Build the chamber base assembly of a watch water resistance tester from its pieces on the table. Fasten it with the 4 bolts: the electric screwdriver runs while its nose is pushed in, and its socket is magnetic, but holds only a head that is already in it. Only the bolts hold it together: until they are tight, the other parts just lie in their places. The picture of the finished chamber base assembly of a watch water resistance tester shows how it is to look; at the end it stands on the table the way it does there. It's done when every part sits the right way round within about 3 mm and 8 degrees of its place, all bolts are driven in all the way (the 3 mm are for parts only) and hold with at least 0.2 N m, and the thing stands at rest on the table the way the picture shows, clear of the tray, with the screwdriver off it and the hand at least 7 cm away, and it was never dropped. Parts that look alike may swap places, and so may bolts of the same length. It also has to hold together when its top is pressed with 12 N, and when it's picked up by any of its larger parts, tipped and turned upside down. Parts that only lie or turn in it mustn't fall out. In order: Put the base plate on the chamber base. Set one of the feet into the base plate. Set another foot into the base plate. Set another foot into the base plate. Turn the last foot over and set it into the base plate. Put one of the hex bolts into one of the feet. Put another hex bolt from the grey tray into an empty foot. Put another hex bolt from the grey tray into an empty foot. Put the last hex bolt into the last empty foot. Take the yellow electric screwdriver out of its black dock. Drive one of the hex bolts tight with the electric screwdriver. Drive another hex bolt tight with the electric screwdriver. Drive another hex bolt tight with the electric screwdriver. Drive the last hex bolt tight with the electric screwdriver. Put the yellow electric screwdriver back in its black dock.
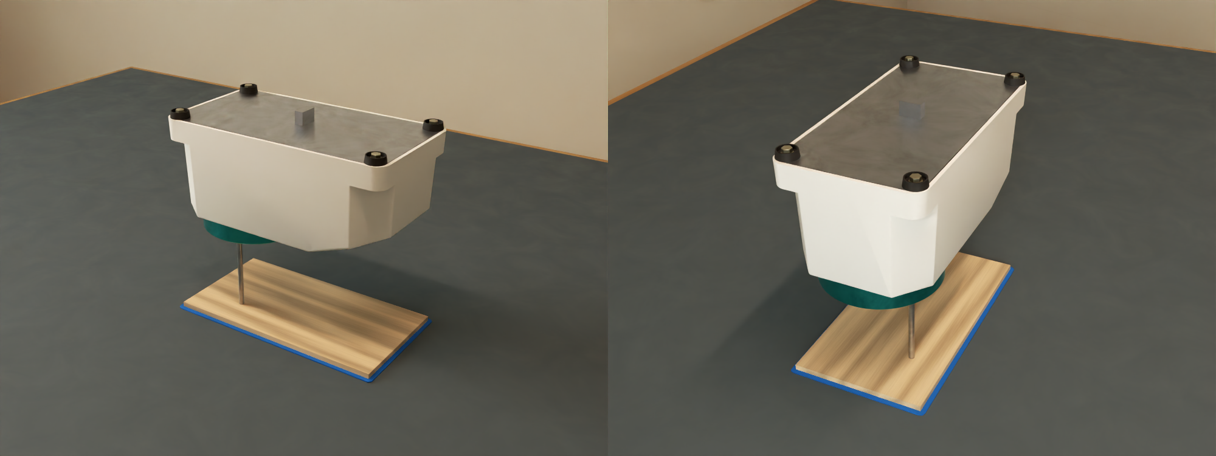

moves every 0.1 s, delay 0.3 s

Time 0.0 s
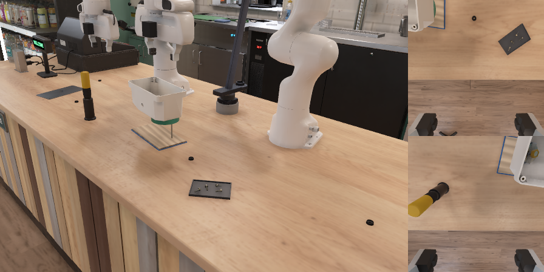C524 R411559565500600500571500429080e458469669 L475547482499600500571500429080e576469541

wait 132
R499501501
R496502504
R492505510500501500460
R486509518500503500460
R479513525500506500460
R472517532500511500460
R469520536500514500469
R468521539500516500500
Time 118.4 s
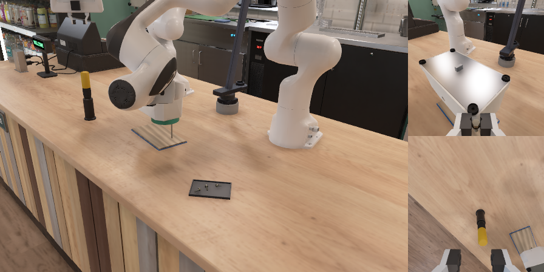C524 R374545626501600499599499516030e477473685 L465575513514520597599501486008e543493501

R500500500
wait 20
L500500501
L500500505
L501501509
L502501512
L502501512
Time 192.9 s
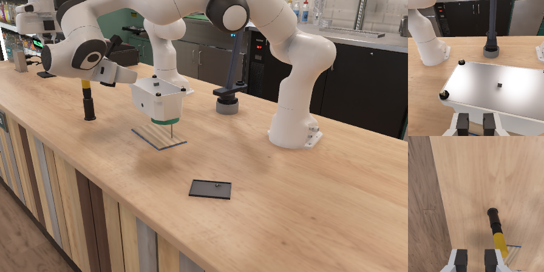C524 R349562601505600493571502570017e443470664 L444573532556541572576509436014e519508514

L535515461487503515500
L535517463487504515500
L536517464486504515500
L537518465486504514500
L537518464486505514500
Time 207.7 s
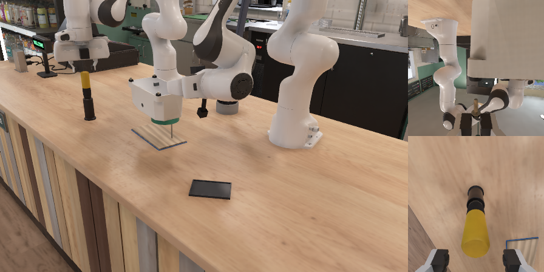C524 R386584587500600500588500548055e451469663 L489577529449520583415501448008e571470533

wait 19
R500501500
R500503500 L498500504
R499507500 L495501508
R499513500 L493501512
R500519500 L493501512
R500520499 L493501512
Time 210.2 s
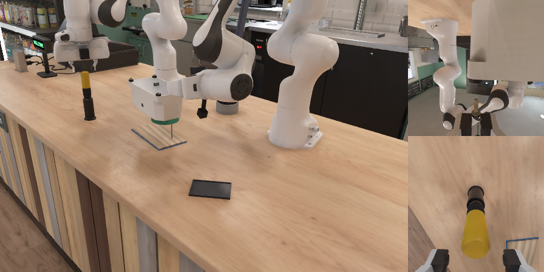C524 R386585587500600500588500548055e450469663 L489577530449520583415501447008e571470533

R500519500 L494501510
R500514500 L497502506
R500509500499500500460 L499503502
R500504500499500500460 L500503500
R500501500500500500460 L500502500
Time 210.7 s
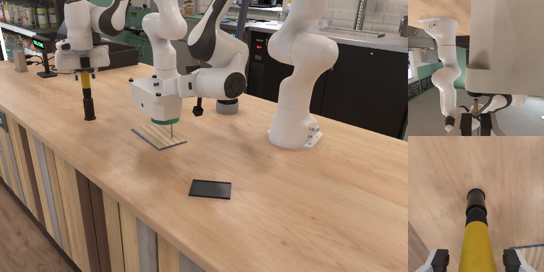C524 R386594587501600500587499548055e445471657 L485578535449521583415501448008e570470534

R500500500500500500460 L500501500
R500500500500500500467
hold
hold
hold
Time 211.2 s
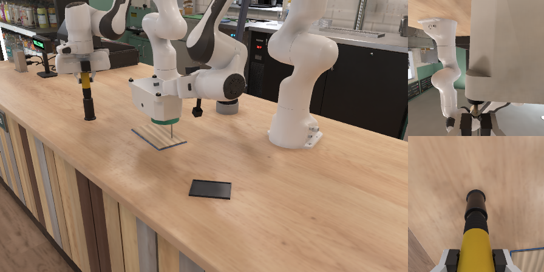C524 R386596587501600500588499548032e444471657 L485579536449521583415501447008e569471534

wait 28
L500500500501500499500
L499501500502500499500
L499502500
L500503500
L500502500
hold
L500501500
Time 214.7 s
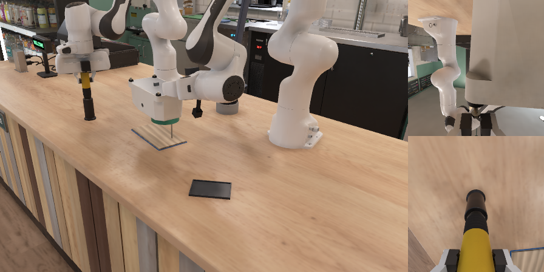C524 R386596587501600500588499548032e444471657 L485580536449519584415502448008e568471533

hold
L500500500
hold
hold
hold
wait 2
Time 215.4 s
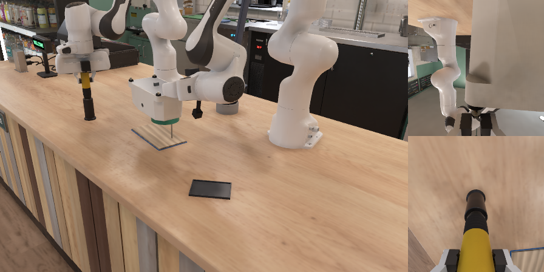C524 R386596587501600500588499548032e444471657 L485580536449520584415502448008e567471532

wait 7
L500500500501500502500
L501500500503500504500
L501500499503500504500
L501501500
L500502500500500500500
hold
L500502500
hold
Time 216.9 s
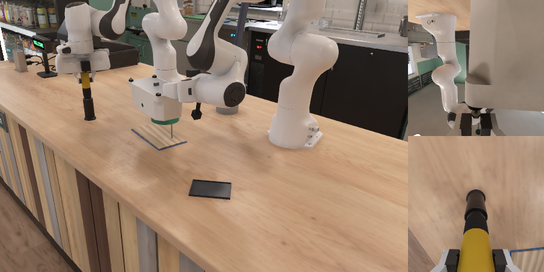C524 R386596587501600500588499548032e444471657 L485580536448515584415500448008e565472530

hold
L500501500
hold
hold
hold
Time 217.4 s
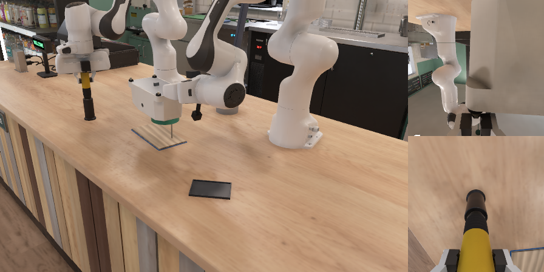C524 R386596587501600500588499548032e444471657 L485581536448515584415500448008e565472530

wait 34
L500500500500500500514
L500500500500500500509
hold
hold
hold
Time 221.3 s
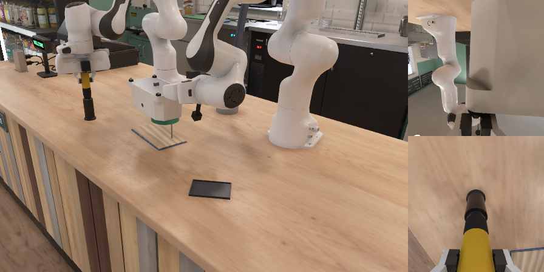C524 R386596587501600500588499548032e444471657 L485581536448515584415500448022e565472530

R499496500 L502497498
R499490500 L504493494
R499479500 L505488485498500499500
R500469500 L505484475495500497500
R500464500 L504483464488500493500
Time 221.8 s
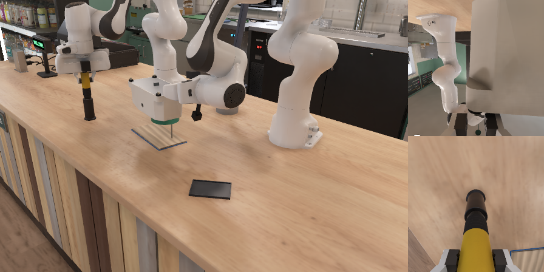C524 R386595587501600500588499548032e445471658 L486580535448515584415501448017e566472531

R500464500 L501486457480500488500
R501464500 L498489451476501485500
R503463498 L497491447474501483500
R510465492e518500511 L504491446472500483500
R518469485 L515490447471500483500
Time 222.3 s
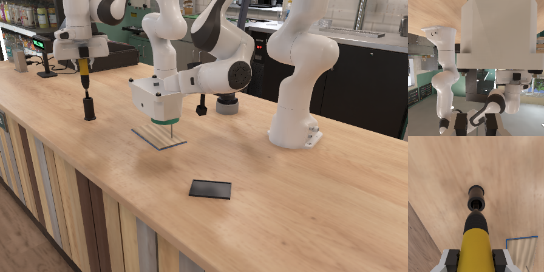C524 R386577587501600500588500548032e454469667 L487572515453543577415501448017e576469537

R529475475 L528491454472500483500
R537481469 L538491463472500483500
R542480469 L545491471472500484500
R542475474 L547492477473500484500
R542468478 L545494483475500484500
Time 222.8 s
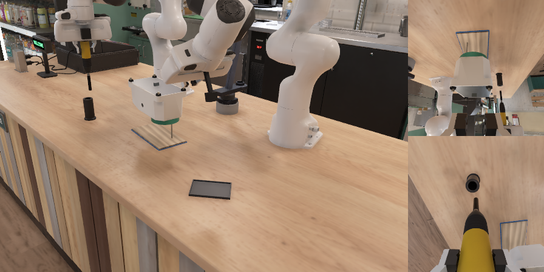C524 R395564579500600500588500548032e461469671 L496568491471582549415501447017e585469545

R542465481 L541495487478501486500
R541464484 L535495491484501489500
R539464486 L529495493489500492500
R536468487 L522496495493500495500
R532475488 L514498497
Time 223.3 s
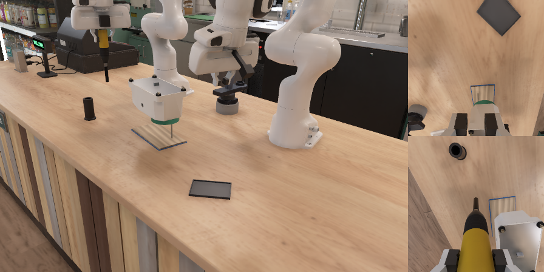C524 R417549567500600500588500548032e466470675 L518564481494599509415500447017e596472563

R527486490500500499500 L507499499
R521497492
R513505495
R505508498
R500506500
